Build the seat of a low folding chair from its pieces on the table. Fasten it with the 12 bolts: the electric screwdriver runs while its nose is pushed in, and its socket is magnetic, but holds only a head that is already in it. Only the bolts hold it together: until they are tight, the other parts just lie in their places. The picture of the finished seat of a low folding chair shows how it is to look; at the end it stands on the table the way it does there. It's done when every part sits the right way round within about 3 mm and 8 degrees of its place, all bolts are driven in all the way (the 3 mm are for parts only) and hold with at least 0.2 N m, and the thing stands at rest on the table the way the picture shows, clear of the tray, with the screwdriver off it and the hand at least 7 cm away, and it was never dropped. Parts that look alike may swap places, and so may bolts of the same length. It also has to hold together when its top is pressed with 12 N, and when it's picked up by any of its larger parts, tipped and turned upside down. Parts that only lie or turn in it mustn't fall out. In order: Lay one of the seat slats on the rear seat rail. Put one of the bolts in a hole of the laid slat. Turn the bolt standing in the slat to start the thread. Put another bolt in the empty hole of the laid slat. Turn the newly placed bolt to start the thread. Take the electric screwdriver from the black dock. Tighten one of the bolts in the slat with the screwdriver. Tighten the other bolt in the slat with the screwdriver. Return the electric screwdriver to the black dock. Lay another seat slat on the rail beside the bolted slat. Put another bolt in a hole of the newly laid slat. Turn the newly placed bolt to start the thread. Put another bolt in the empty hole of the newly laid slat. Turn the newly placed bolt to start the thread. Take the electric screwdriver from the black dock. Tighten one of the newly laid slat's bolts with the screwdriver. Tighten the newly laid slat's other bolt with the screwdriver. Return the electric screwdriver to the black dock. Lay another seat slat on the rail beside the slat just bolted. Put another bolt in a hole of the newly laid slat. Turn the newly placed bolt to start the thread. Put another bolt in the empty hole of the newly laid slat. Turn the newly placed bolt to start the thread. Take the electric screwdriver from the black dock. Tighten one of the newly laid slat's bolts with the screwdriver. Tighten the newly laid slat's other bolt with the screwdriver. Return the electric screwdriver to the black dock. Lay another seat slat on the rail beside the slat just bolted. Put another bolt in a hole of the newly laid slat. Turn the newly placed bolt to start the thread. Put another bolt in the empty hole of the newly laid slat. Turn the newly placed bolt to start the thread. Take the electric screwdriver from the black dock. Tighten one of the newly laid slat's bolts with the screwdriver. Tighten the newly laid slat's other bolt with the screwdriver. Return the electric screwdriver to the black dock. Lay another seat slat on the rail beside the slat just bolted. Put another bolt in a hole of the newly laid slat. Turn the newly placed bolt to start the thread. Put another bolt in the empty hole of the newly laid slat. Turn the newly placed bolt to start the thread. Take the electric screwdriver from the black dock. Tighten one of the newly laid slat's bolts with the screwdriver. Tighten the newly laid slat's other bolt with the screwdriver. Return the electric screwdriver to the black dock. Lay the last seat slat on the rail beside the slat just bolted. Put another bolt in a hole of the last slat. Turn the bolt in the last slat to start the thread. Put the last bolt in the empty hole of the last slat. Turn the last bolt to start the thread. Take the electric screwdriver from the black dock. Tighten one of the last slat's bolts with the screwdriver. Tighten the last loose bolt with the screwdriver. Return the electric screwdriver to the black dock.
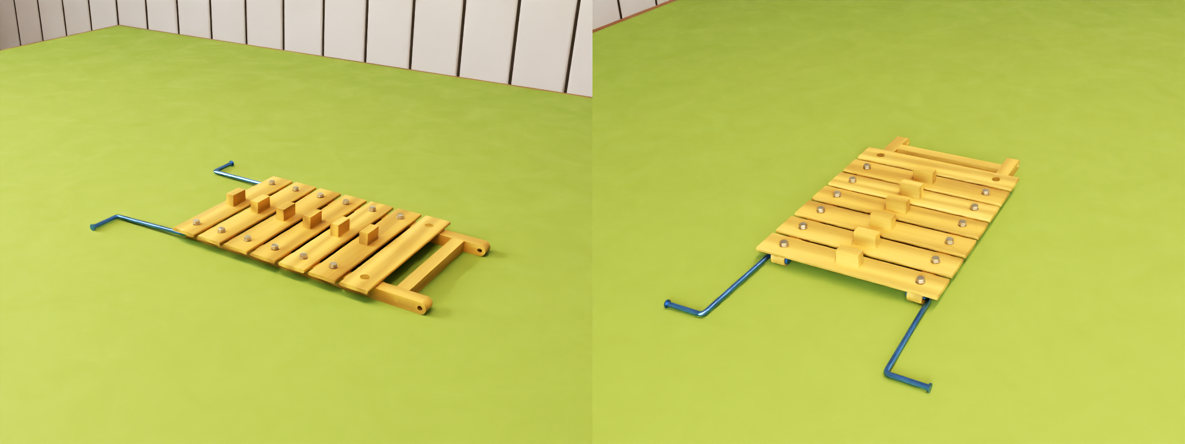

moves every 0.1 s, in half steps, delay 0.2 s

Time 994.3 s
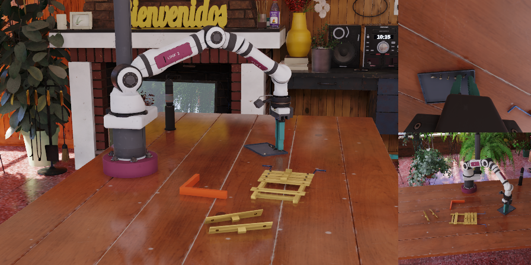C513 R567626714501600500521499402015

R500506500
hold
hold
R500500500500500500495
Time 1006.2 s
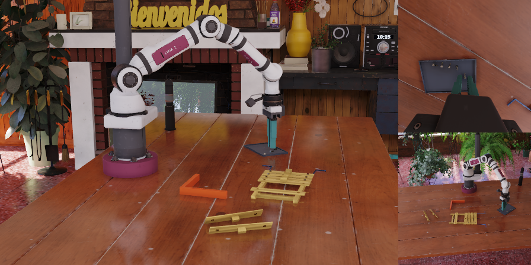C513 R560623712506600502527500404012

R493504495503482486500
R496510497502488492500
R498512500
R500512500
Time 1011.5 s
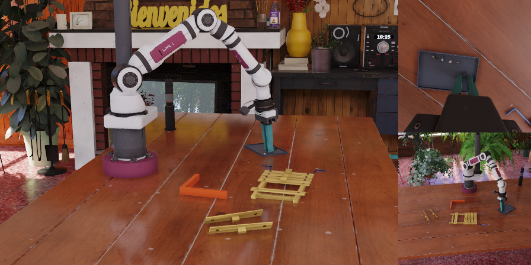C513 R558627711515599505539499408012

hold
R500502498
R500502498500500500496
R500500500
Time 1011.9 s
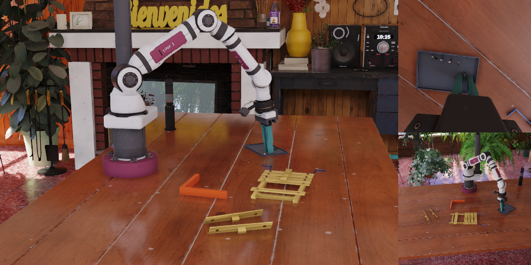C513 R558628711515599505538499408012

hold
R500500500500500500497
hold
hold
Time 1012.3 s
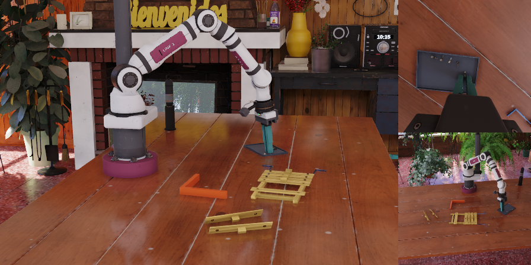C513 R558628711515599505538499408007

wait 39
R500498502
R500496502
R500492500
R500488498
R500482490498498502500
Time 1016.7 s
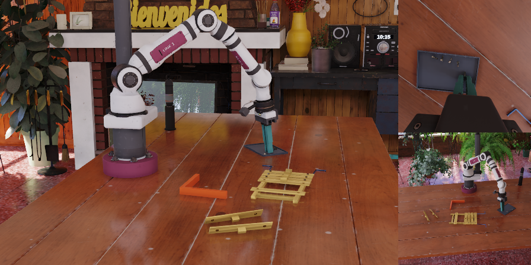C513 R558627711515599505538499408006

R501480476493494505500
R505482454488490510500
R507484432481486515500
R508482408471478521500
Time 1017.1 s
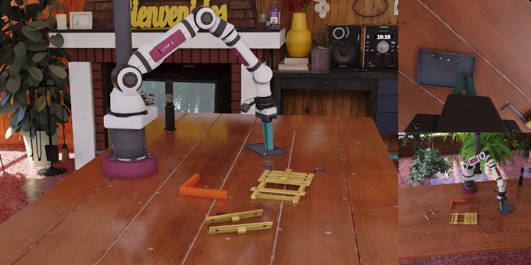C513 R558624708513599504540498409006

R511480392462472525500
R513482382457468530500
R513486380453464533500
R513486380448462535500
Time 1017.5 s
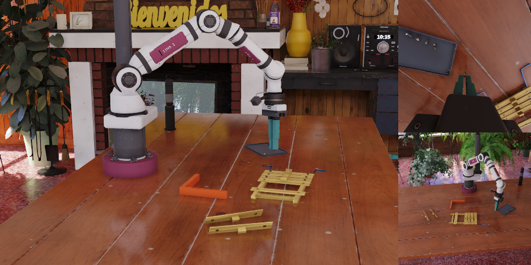C513 R560620690500599486555488417006

R514486378446460536500
R514486378446460536500
R516484379446460536500
R520490378446460536500
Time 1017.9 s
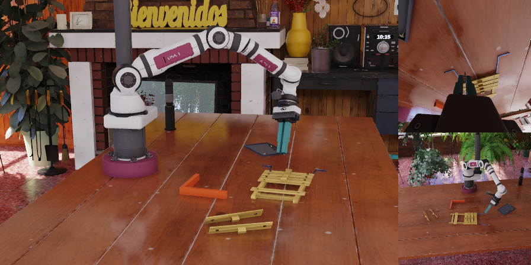C513 R564616662483583447581481445006

R523496382451462533500
R520500390456466528500
R516504399462470525500
R514510419472478519500
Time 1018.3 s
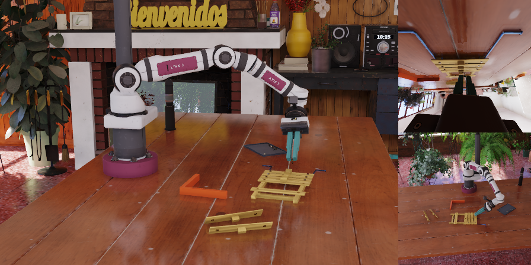C513 R568614640483559421595489471006

R514514440479484514500
R509518463486490507500
R505520483493494503500
R503518495
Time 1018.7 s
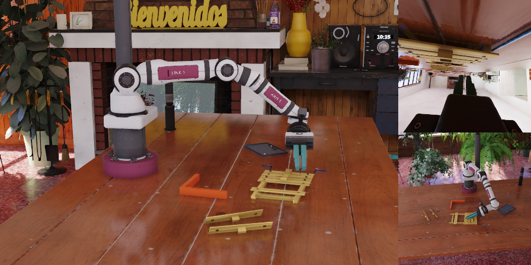C513 R571615622489539408599499488006

R502514498
R502508498
R502504498
hold
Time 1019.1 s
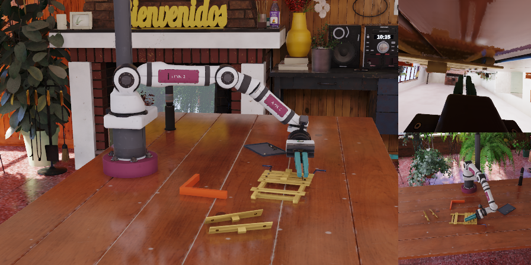C513 R572619620491536407600500491006

hold
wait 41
R500502500
R500502498498500498500
R500504498
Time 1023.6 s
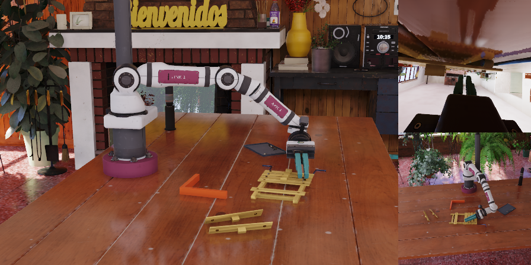C513 R572620620491536407600500491006

R500508498
R500510500
R500510500
R500508500
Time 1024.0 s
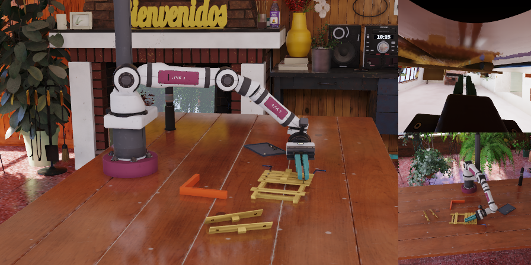C513 R572621619492535407600499491006

R500506500
hold
R500504500
hold
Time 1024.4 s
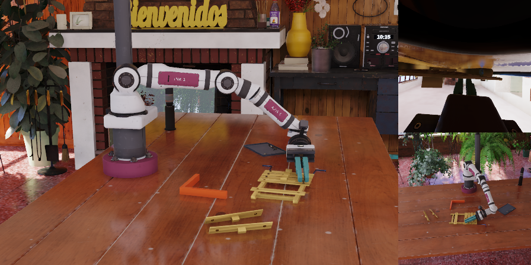C513 R572622620492535407600499491006

hold
R500502500
hold
hold
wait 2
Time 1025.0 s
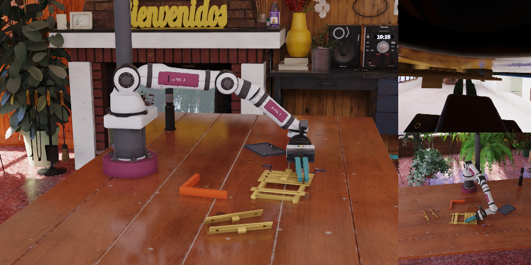C513 R572622620492535407600499491006

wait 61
R498504500500500500510
hold
R498504500502500500500
hold
hold
hold
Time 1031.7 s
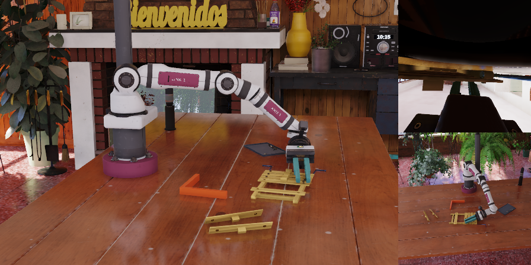C513 R572623619492535407600499491016

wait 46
R500498500
R500494500
R502490500
R500488498
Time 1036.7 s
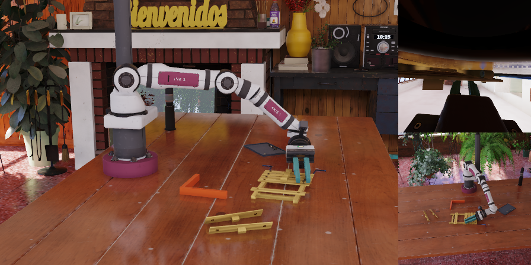C513 R572622619492535407600499491016

R500488498506496501500
R502488498513492505504
R504492499529486510500
R505496497544478513500
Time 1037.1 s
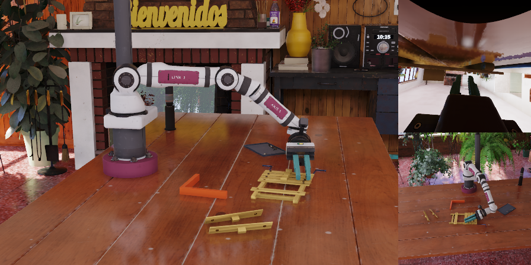C513 R572620619494538408600500493016

R502502498558470516500
R502506502569466520500
R501506504575464523500
R501502504573462521500
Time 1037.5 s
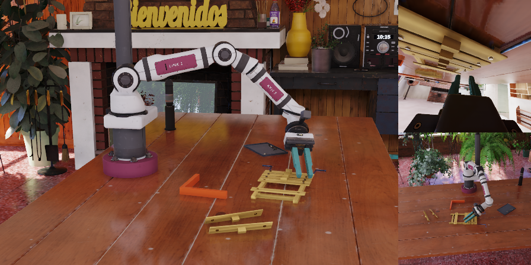C513 R573620619503567426599510513020

R501500504570464518500
R499500504568466517500
R499502504558470516500
R499506504547474511500
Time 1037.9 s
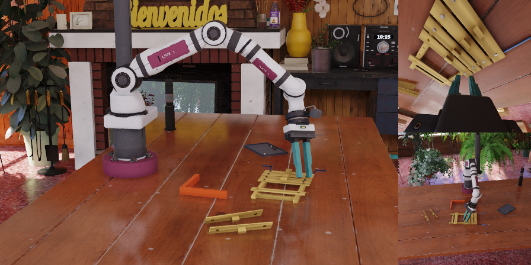C513 R573621619505595470590509544020

R499510504531482506500
R498514502518492503500
R498516500508498502500
R498512500
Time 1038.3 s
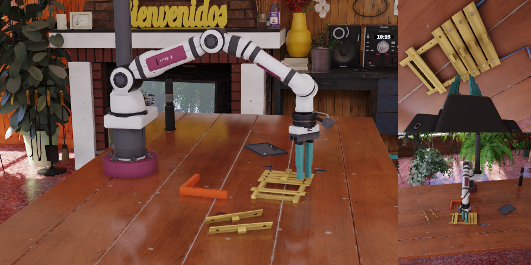C513 R573623620500600500581500559020

R500508500
hold
hold
hold
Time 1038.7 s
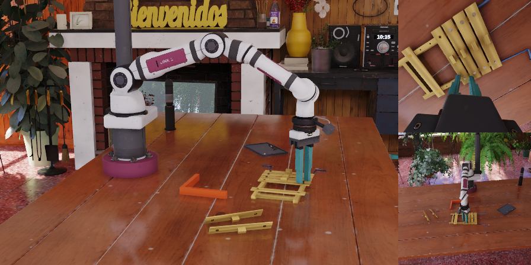C513 R573625620500600502581499559020

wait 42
R500502500500498500493
hold
R500500500500500500493
R500498500500502500495
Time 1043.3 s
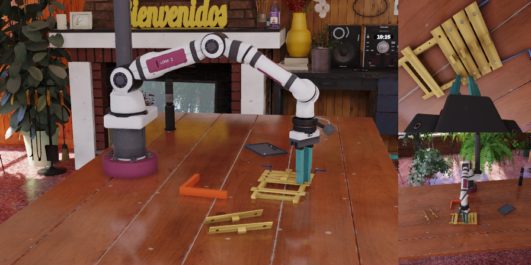C513 R573625620500600502580499560013

R500500500500500500496
R500500500500500500497
hold
hold
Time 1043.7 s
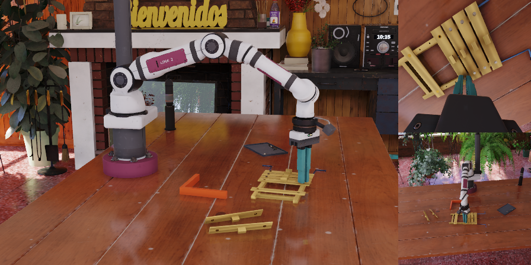C513 R573625620500600502580499559006

hold
R500500500500532500500
R500502500500578500500
R500502500500604500500
R500502500500612500500
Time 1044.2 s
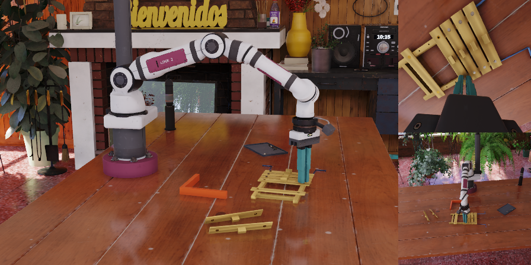C513 R573625620500600502585499552006

R500502500500612498500
R500502500500612498500
R500502500502612500500
R500502500502612500500
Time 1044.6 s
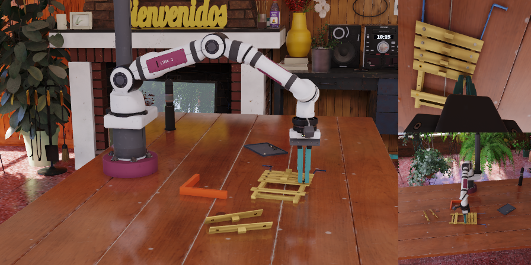C513 R572625619502600501594498465006

R500502500500612500500
R500502500500612500500
R500502500500612498500
R500502500500612498500
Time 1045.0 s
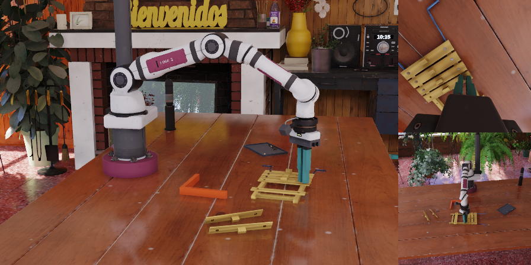C513 R571625620503600500538499407006

R500502500500612500500
R500502500500612500500
R500502500500580498500
R500502500500534498500
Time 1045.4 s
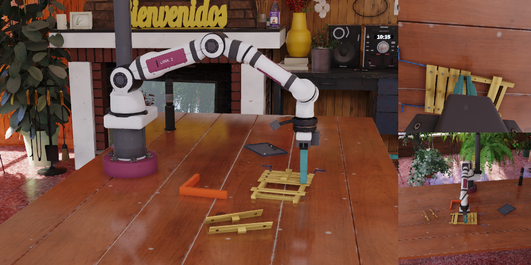C513 R570625620502600497457498410006

R500502500502508500500
hold
hold
hold
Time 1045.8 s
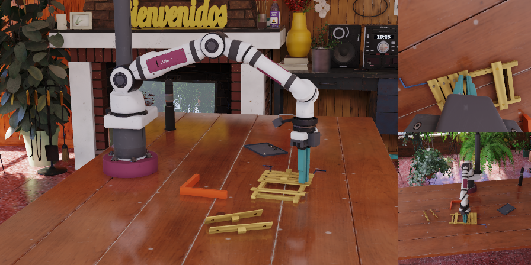C513 R570625621502600497435499424006

R500502500500504500500
R500502500500540500500
R500502500500582500500
R500502500500606498500
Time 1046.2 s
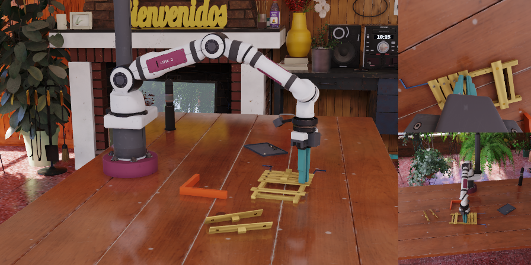C513 R570625621501600497426499433006

R500502500500612498500
R500502500500612500500
R500502500500612500500
R500502500500612498500
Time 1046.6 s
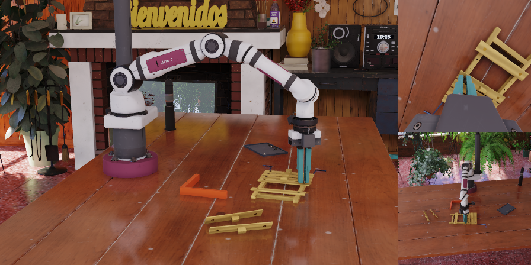C513 R571625622499600497400499506006

R500502500500614498500
R500502500500614498500
R500502500500612498500
R500502500500612498500
